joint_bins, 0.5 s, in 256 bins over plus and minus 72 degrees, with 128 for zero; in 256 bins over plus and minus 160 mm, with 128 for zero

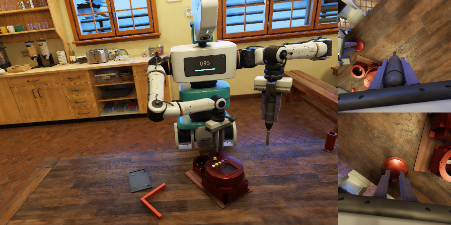R joints 65 4 -101 111 -118 88 78, 241 46 52, 0 0 -100, 54 -84 0, 27. L joints 104 55 -92 116 102 -95 31, 401 230 288, 0 0 -100, 51 86 0, 36. Torso joints 402. Base. Camera 1256 -121 718, -91 -7 -40, -3 99 -10

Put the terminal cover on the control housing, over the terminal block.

124 128 124 123 123 123 126 53 128 128 128 128 128 128 128 0 128 128 128 128
